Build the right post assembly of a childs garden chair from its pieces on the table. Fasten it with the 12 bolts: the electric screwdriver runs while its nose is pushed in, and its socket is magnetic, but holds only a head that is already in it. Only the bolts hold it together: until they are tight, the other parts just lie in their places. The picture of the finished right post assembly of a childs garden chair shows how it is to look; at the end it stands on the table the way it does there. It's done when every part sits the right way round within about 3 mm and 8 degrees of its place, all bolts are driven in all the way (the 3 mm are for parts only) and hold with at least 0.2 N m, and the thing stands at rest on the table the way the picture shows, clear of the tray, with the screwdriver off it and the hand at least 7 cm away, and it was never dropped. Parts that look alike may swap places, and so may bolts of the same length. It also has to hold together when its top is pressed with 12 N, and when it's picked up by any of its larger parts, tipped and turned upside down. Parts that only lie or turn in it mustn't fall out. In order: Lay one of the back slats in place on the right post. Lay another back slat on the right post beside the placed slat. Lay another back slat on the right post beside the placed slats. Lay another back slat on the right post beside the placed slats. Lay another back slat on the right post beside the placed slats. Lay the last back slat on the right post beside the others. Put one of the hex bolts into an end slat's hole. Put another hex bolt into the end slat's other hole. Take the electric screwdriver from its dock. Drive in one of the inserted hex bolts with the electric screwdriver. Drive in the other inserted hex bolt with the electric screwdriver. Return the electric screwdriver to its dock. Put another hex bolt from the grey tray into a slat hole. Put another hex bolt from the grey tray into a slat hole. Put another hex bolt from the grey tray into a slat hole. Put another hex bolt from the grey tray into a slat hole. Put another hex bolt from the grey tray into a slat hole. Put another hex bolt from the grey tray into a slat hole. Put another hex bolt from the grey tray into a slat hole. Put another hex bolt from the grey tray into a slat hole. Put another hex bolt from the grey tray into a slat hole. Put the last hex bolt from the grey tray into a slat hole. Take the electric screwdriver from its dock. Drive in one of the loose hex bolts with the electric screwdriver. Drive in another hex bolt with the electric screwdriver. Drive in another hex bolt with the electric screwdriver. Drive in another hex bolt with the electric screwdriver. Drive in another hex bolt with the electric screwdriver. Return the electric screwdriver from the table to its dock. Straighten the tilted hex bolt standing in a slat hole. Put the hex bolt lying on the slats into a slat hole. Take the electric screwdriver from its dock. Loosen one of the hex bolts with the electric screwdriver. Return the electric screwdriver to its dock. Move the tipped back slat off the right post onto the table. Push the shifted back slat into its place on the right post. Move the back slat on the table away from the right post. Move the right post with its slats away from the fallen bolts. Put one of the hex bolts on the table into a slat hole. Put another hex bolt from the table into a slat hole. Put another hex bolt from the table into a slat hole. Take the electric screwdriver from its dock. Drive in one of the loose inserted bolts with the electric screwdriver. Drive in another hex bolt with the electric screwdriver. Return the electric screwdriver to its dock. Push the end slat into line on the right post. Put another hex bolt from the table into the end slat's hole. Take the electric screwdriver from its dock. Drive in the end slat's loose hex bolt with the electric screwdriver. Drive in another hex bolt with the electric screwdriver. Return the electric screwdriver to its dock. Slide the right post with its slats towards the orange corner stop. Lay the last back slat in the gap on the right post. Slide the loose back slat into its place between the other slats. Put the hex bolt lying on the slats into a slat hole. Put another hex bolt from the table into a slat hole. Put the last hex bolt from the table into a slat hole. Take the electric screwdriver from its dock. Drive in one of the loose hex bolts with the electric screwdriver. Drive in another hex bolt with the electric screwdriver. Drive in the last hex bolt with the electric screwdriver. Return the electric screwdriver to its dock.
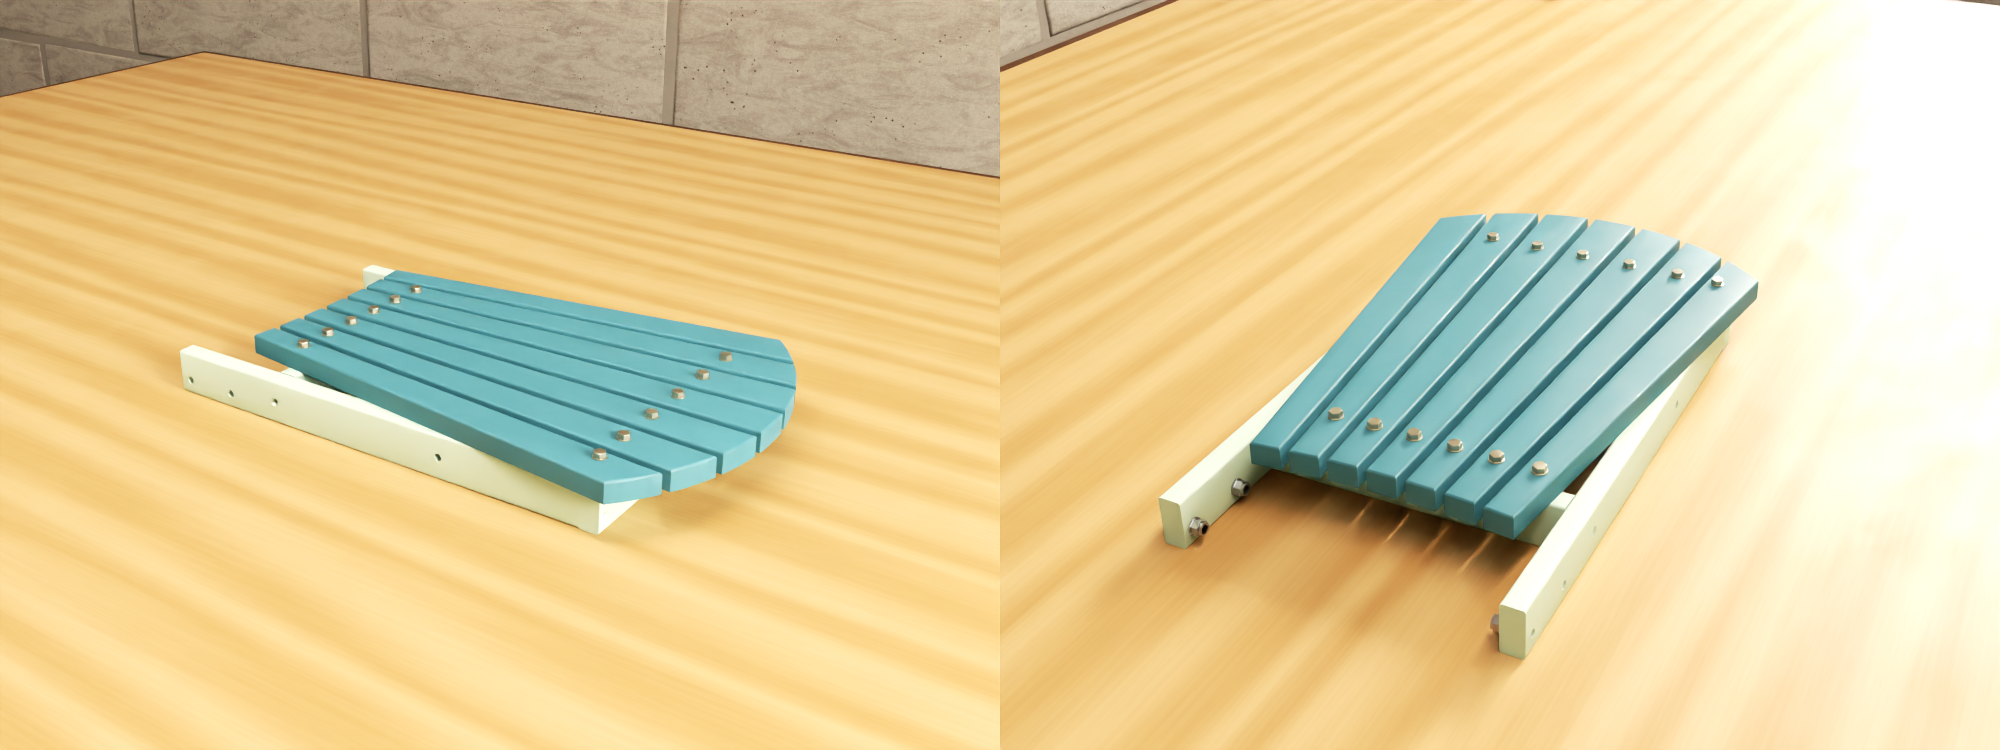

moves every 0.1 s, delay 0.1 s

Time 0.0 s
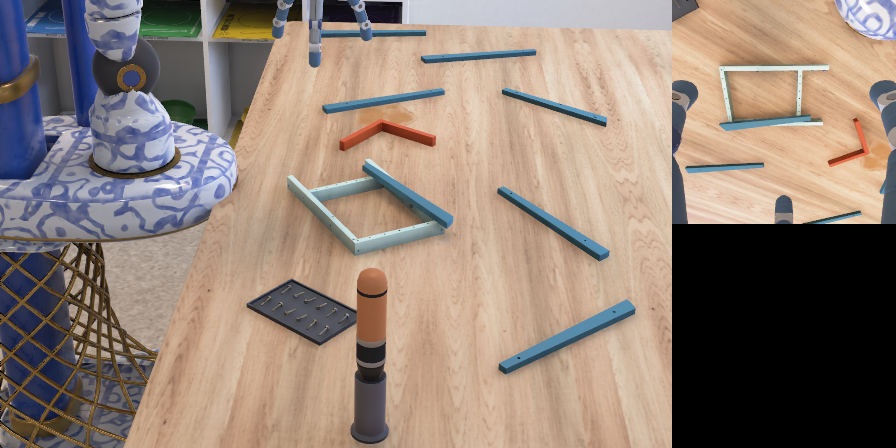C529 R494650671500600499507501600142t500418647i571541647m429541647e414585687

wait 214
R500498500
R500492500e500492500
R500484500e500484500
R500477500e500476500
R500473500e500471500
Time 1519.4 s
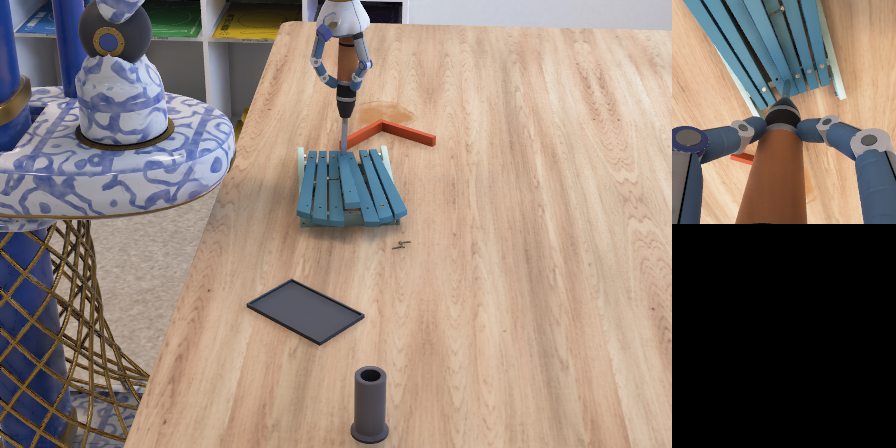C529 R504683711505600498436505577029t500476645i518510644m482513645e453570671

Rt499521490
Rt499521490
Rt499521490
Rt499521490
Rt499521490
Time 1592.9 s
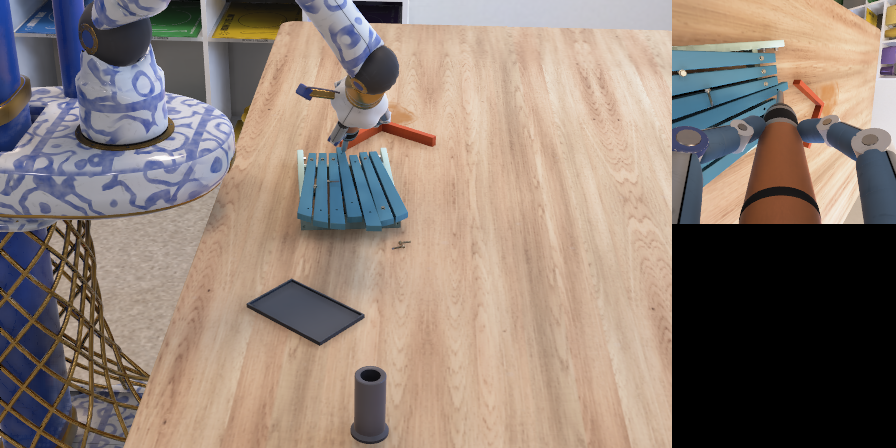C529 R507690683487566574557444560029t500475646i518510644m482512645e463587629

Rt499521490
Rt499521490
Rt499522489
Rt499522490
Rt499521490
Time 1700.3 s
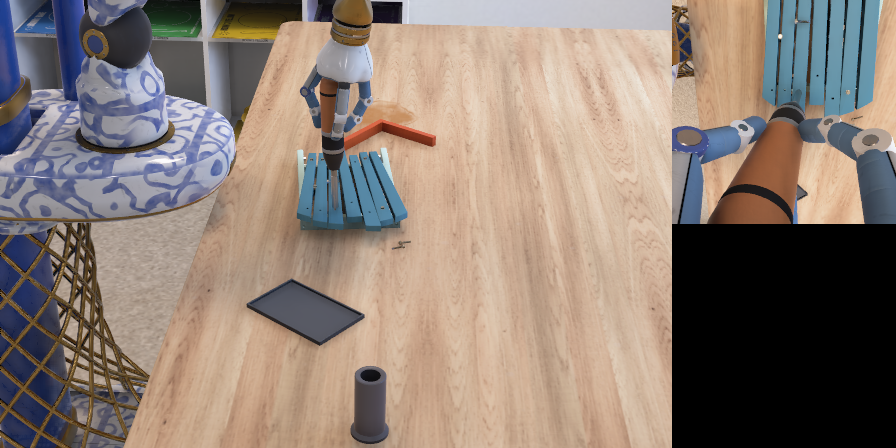C529 R500680655484599505587517454029t500475645i518511644m482513644e445568655

Rt499523488
Rt499523488
Rt499523488
Rt499523488
Rt499523488
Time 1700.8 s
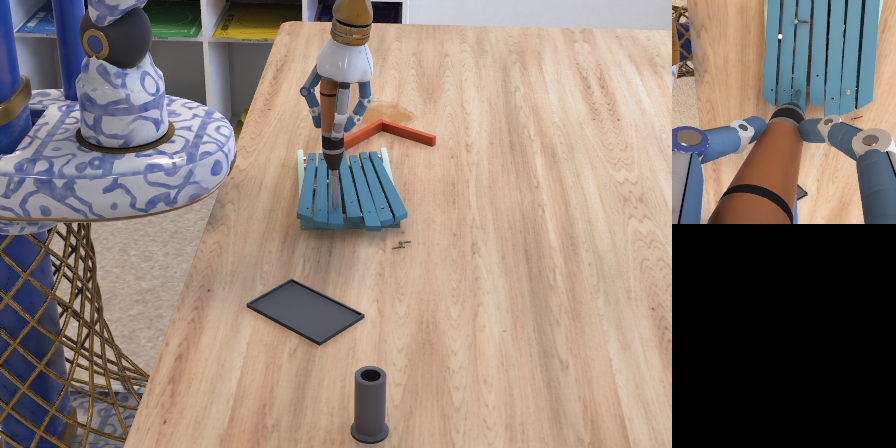C529 R500680655484599505587517454029t500475645i518511644m482513644e445568655

Rt499523488
Rt499523488
Rt499523488
R499499500t499523488
R498499500t499523488
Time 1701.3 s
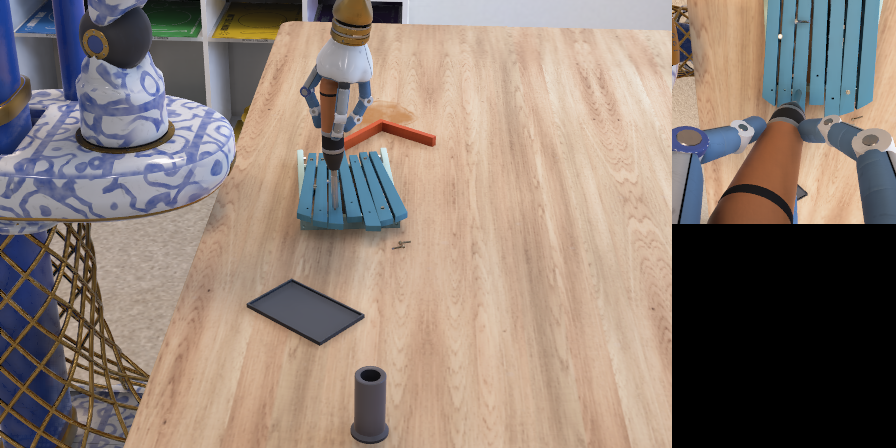C529 R500680655484599505587517454029t500475645i518511644m482513644e445568655

Rt499523488
Rt499523488
Rt499523488
Rt499523488
Rt499523488
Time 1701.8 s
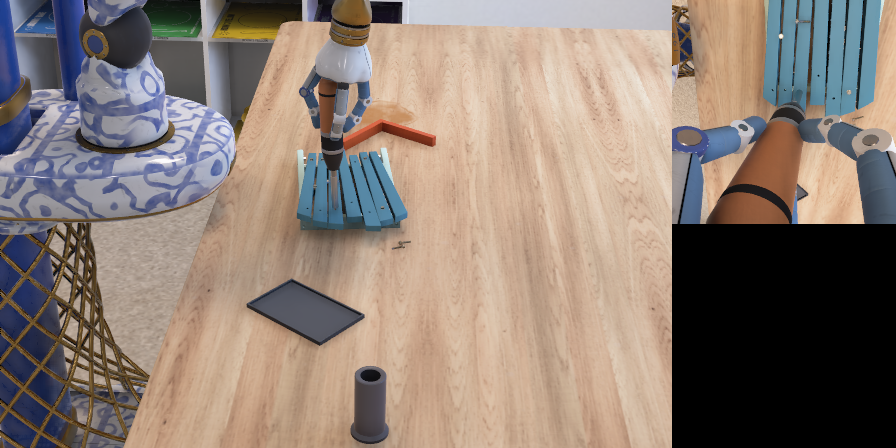C529 R500681655484599505587517454029t500475645i518511644m482513644e445568655

Rt499523488
Rt499523488i482489490
Rt499523488
Rt499523488
Rt499523488
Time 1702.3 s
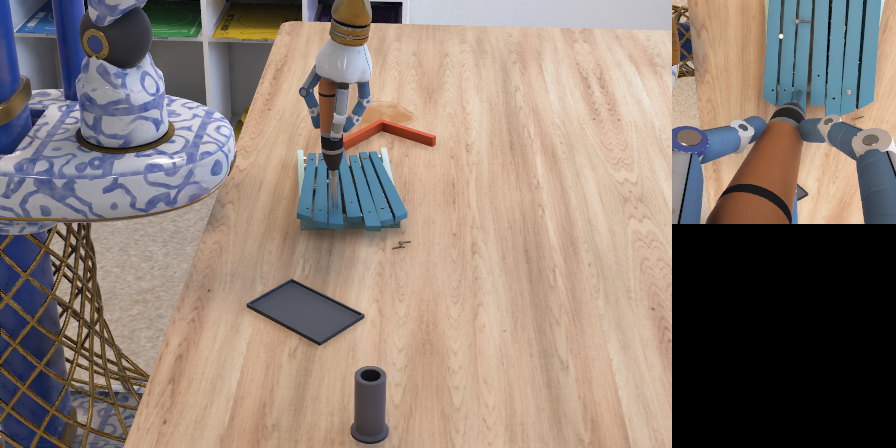C529 R499681655484599505587517454029t500475645i518511644m482513644e445568655

Rt499523488
Rt499523488
Rt499523488
Rt499523488
Rt499523488
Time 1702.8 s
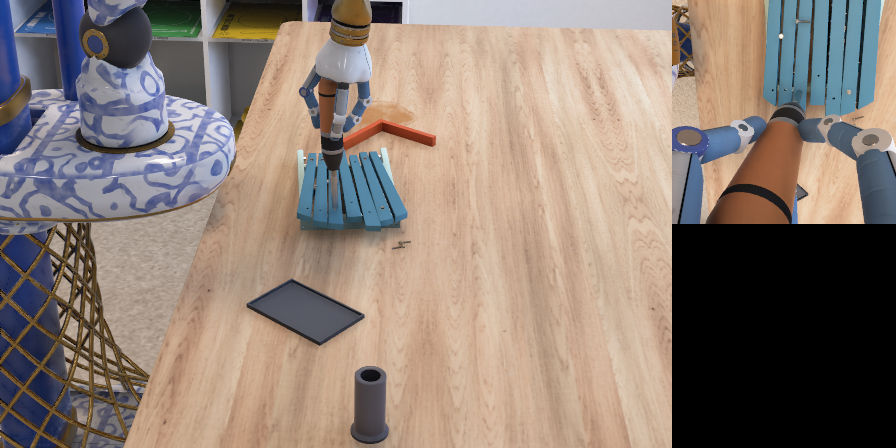C529 R499680655484599505587517454029t500475645i518511644m482513644e445568655

Rt499523488
Rt499523488
Rt499523488
Rt499523488
Rt499523488
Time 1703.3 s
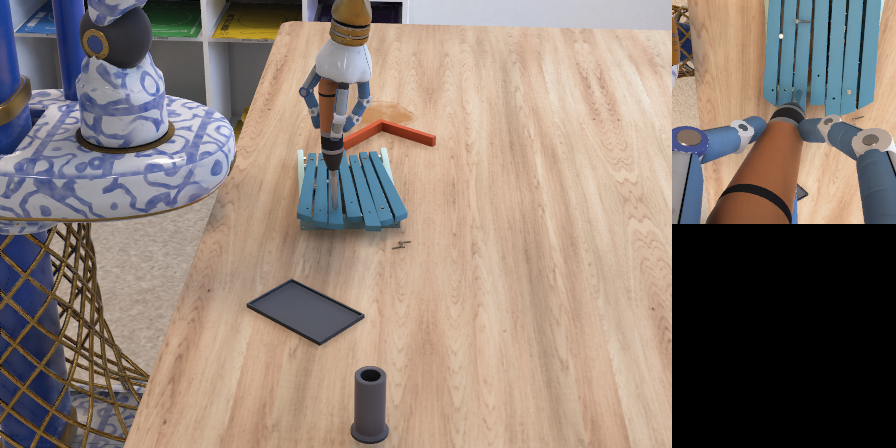C529 R499681655484599505587517454029t500475645i518511644m482513644e445568655

Rt499523488
Rt499523488
Rt499523488
Rt499523488
Rt499523488
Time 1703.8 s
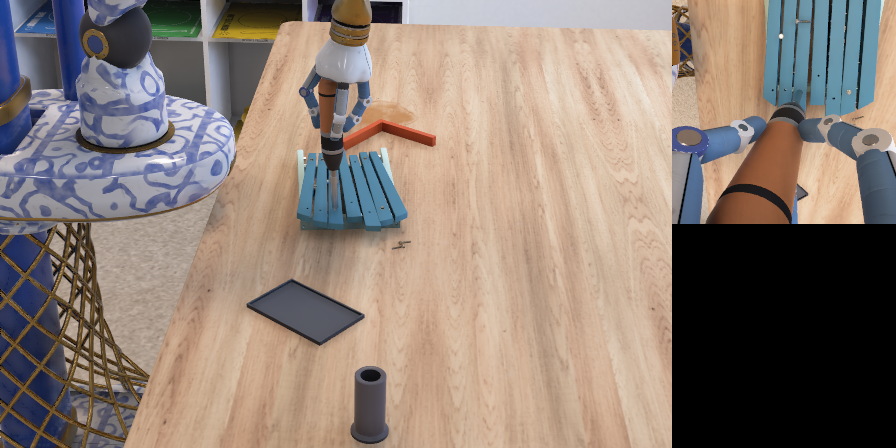C529 R499681655484599505587517454029t500475645i518511644m482513644e445568655

Rt499523488
Rt499523488
Rt499523488
R500498501500500498500t499523488
R500498501500500496500t499523488i481490490
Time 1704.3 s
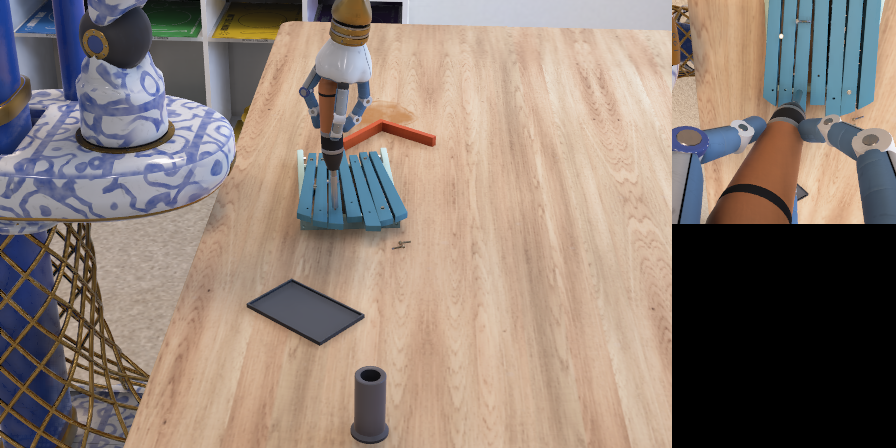C529 R500681655485599505588515454029t500475645i518511644m482513644e445568656

R500498501500500495500t499522488
R501498500500500494500t499522488
R502498500500500494500t499522489i481489490
R502498500500500494500t499521489
R501498500500500493500i480488489m521482485
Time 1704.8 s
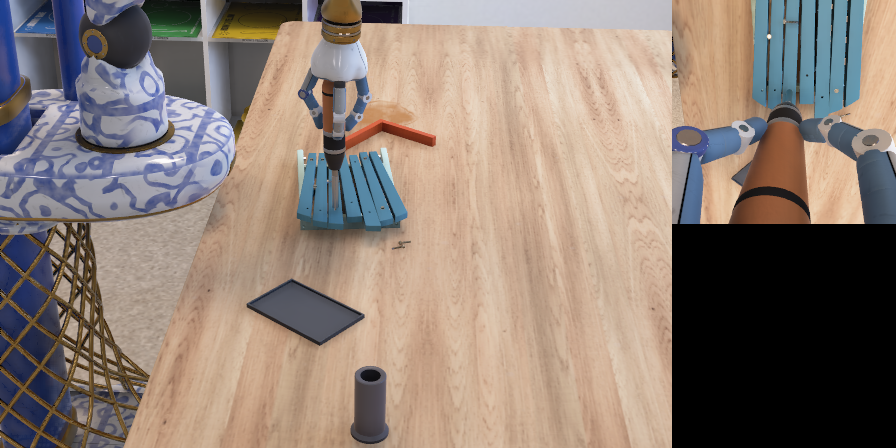C529 R500680656494600505589507455029t500476645i518512645m483514645e441566657

R501498500500500493500t499521489i480488488
R501498500500500495500t499520490
R501498500t499520490
Rt499520490i479488487m522481484
Rt499520490
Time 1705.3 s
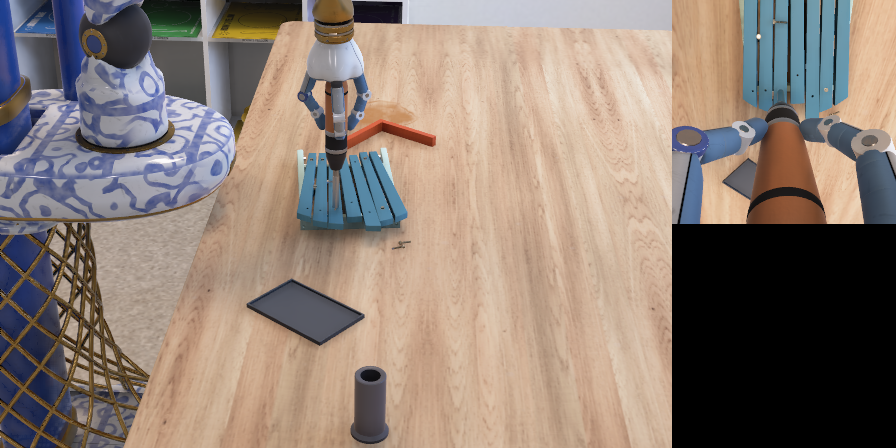C529 R501680656502600506589501455029t500477644i518512645m482514645e437565658

Rt499520490
Rt499520491i479487487
Rt499519491
Rt499519491
Rt499519491
Rt499519491
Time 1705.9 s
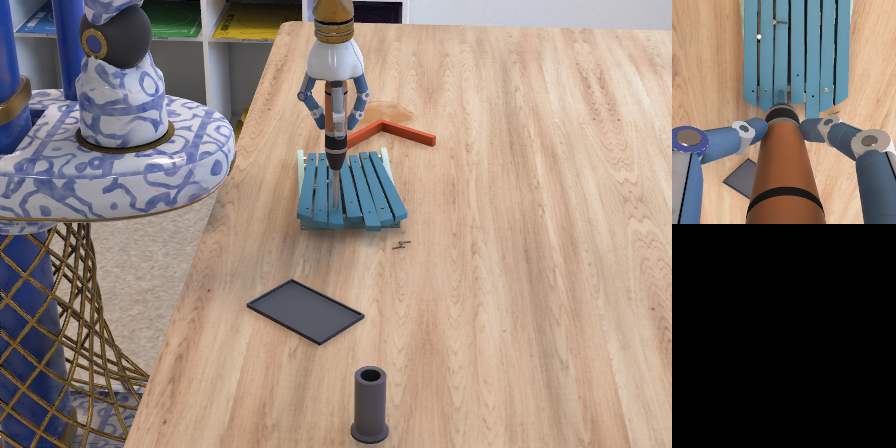C529 R501680656502600506589501455029t500477644i518512645m482514645e437565658

Rt499519491
Rt499519491i479487486
Rt499519491
Rt499519491
Rt499519491i478488486m522482484
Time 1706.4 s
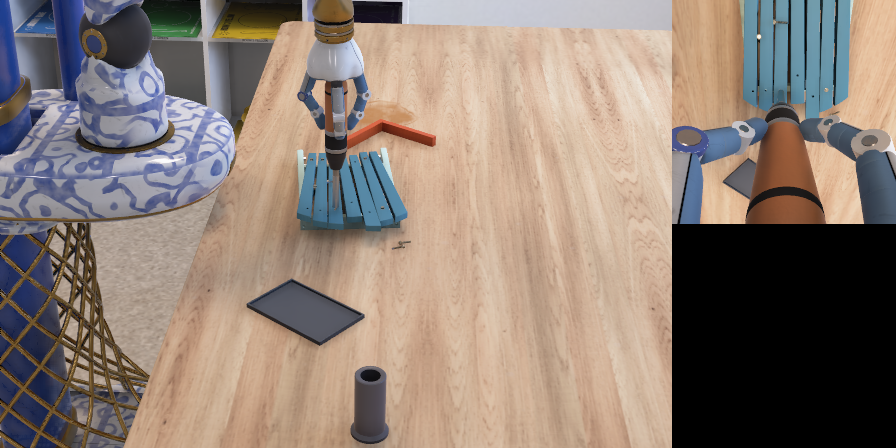C529 R501680656502600506589501455029t500477644i518512645m482514645e437565658

Rt499519491
Rt499519491
Rt499519492i478487486
Rt499519491
Rt499519491
